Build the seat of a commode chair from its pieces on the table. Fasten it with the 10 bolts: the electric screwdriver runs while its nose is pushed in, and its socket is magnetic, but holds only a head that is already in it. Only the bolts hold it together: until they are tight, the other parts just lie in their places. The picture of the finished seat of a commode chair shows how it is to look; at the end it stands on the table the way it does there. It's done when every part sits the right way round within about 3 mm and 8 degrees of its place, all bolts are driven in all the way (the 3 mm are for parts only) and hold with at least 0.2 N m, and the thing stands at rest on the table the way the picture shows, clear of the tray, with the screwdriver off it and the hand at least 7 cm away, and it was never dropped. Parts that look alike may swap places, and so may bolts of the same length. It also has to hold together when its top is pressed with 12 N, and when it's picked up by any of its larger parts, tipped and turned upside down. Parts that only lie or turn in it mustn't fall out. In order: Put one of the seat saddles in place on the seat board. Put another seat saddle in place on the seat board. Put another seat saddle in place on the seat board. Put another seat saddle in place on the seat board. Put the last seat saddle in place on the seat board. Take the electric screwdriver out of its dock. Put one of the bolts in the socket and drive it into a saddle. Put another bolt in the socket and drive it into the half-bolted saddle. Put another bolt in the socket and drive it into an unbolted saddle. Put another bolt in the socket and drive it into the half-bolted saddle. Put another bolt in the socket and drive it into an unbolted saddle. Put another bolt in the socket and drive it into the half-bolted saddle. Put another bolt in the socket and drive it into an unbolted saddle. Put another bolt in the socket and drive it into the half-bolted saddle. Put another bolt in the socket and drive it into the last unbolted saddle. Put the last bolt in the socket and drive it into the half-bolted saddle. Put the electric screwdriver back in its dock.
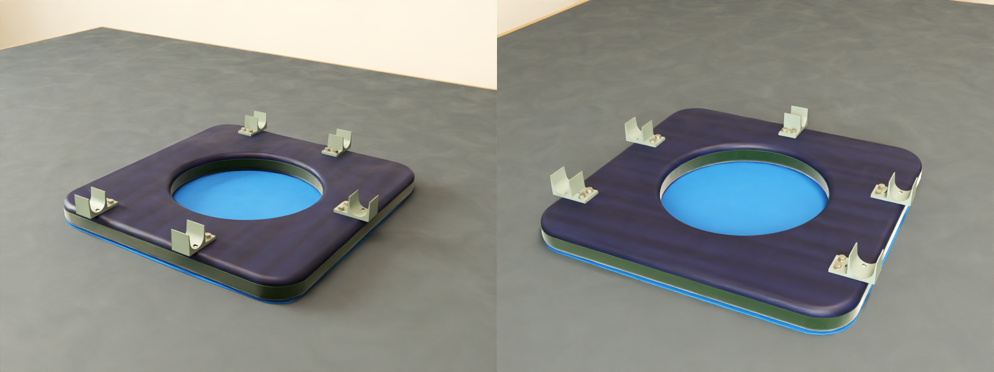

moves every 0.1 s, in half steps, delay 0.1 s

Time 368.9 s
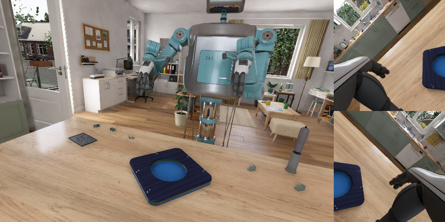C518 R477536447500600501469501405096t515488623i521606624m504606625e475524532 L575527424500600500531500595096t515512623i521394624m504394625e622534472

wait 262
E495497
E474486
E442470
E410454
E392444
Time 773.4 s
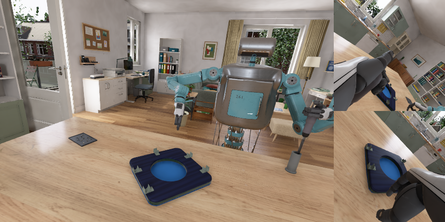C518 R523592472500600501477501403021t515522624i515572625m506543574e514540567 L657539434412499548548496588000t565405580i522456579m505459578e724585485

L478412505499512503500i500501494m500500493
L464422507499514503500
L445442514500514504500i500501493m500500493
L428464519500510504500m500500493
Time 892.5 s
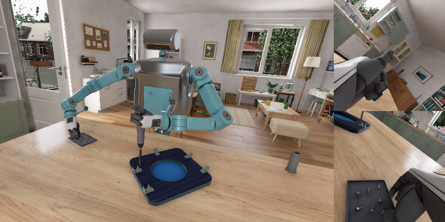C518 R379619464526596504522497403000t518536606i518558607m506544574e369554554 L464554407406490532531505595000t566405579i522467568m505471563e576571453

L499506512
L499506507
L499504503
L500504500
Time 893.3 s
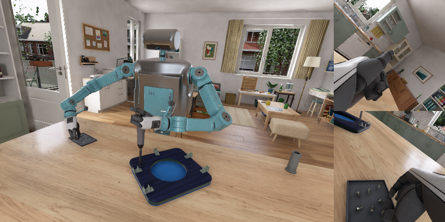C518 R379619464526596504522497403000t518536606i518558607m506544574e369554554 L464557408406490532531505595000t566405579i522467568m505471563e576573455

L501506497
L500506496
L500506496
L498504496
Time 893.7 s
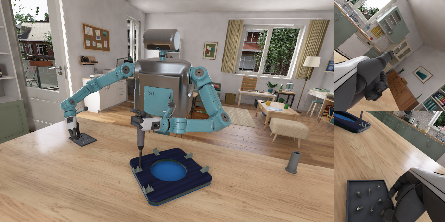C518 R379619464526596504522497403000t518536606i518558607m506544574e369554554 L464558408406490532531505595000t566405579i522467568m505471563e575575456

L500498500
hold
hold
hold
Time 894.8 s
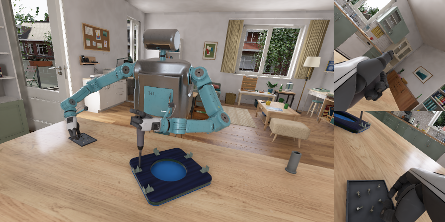C518 R379619464526596504522497403000t518536606i518558607m506544574e369554554 L464558408406490532531505595000t566405579i522467568m505471563e575575456

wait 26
L500496500
L500494500
L500492500
L501492502
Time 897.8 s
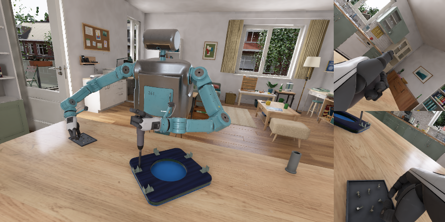C518 R379619464526596504523497403000t518536606i518558607m506544574e369554554 L464557408406490532531505595000t566405579i522467568m505471563e575574455

L501494502
hold
hold
hold
hold
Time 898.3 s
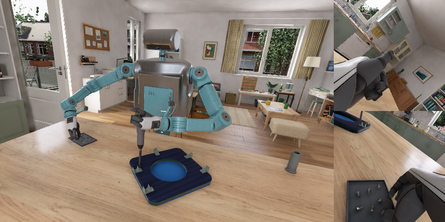C518 R379619464526596504522497403000t518536606i518558607m506544574e369554554 L464556408406490532531505595000t566405579i522467568m505471563e576573455

hold
hold
hold
hold
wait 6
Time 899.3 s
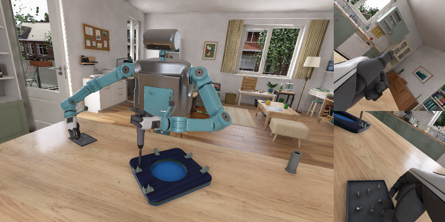C518 R379619464526596504522497403000t518536606i518558607m506544574e369554554 L464556408406490532531505595000t566405579i522467568m505471563e576573455

hold
hold
hold
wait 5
L501500497
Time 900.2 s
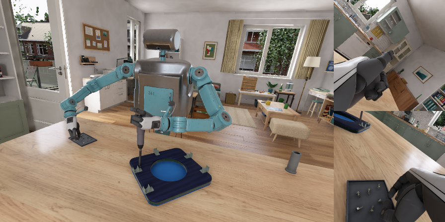C518 R379619464526596504522497403000t518536606i518558607m506544574e369554554 L464556408406490532531505595000t566405579i522467568m505471563e576573455

hold
L499502498
L498504501
L498506501
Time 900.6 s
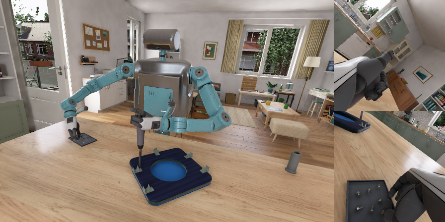C518 R379619464526596504522497403000t518536606i518558607m506544574e369554554 L464557407406490532531505595000t566405579i522467568m505471563e575574455

L500504500
L502504499
L502504499
L500504500
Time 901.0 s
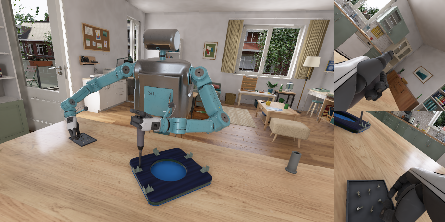C518 R379619464526596504523497403000t518536606i518558607m506544574e369554554 L464558407406490532531505595000t566405579i522467568m505471563e575575456

L500506500
L500498500
L500498500
hold
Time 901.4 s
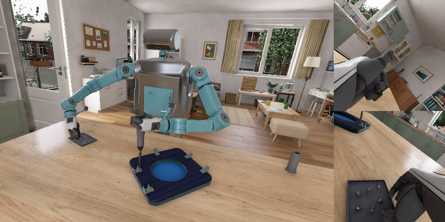C518 R379619464526596504522497403000t518536606i518558607m506544574e369554554 L464558407406490532531505595000t566405579i522467568m505471563e575574456

hold
hold
hold
hold
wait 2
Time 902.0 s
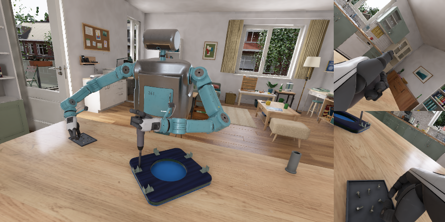C518 R379619464526596504522497403000t518536606i518558607m506544574e369554554 L464558407406490532531504595000t566405579i522467568m505471563e575575456

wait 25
L500496500
L500492500
hold
hold
L498504501
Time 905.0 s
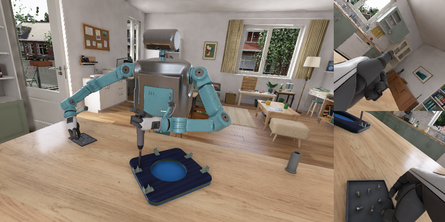C518 R379619464526596504523497403000t518536606i518558607m506544574e369554554 L464557407406490532531505595000t566405579i522467568m505471563e575574455

L498506501
L500506500
L500504500
L500504500
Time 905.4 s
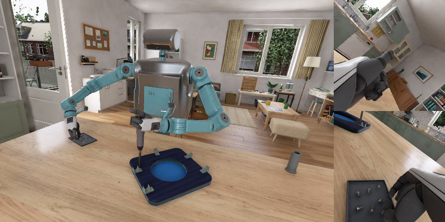C518 R379619465526596503523497403000t518536606i518558607m506544574e369554554 L463558407406490532531505595000t566405579i522467568m505471563e575575456

L500506500
L500498500
L500498500
hold
hold
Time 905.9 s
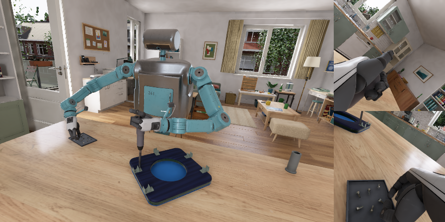C518 R379619464526596504522497403000t518536606i518558607m506544574e369554554 L463558407406490532531505595000t566405579i522467568m505471563e575574456

hold
hold
hold
hold
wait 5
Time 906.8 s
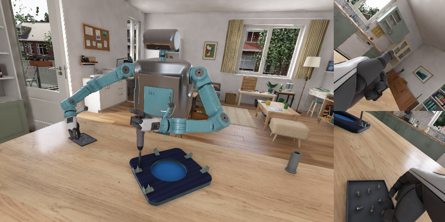C518 R379619464526596504522497403000t518536606i518558607m506544574e369554554 L463558407406490532531505595000t566405579i522467568m505471563e575575456

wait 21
L502496499
L502492499
L500490500
L500492500
hold
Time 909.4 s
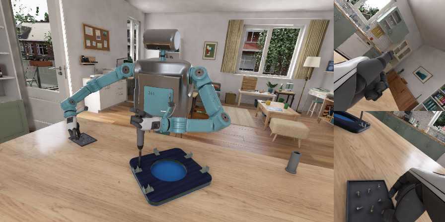C518 R379619464526596504522497403000t518536606i518558607m506544574e369554554 L464556407406490532531505595000t566405579i522467568m505471563e575573455

hold
hold
hold
hold
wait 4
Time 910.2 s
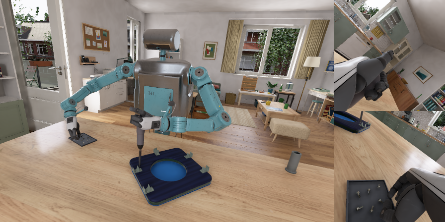C518 R379619464526596504522497403000t518536606i518558607m506544574e369554554 L464556407406490532531505595000t566405579i522467568m505471563e575573455

hold
hold
hold
hold
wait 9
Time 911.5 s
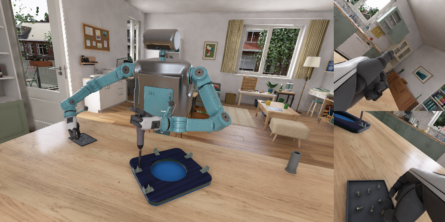C518 R379619464526596504523497403000t518536606i518558607m506544574e369554554 L464556407406490532531505595000t566405579i522467568m505471563e575573455

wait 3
L500500500
L500502500
L502504499
L502504499
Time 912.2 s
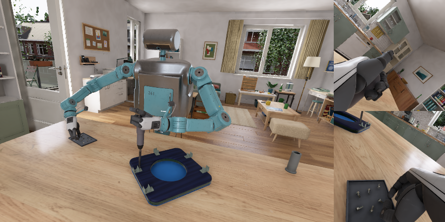C518 R379619464526596504522497403000t518536606i518558607m506544574e369554554 L464557407406490532531505595000t566405579i522467568m505471563e575574455

L500504500
L501504502
L501504502
L500504500
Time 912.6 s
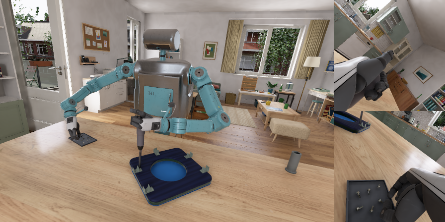C518 R379619464526596504522497403000t518536606i518558607m506544574e369554554 L464558407406490532531505595000t566405579i522467568m505471563e575575456

L499504498
L500506500
L500498500
L500498500
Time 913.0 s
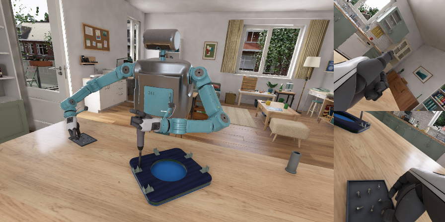C518 R379619465526596504522497403000t518536606i518558607m506544574e369554554 L464558407406490532531504595000t566405579i522467568m505471563e575574456

hold
hold
hold
hold
hold
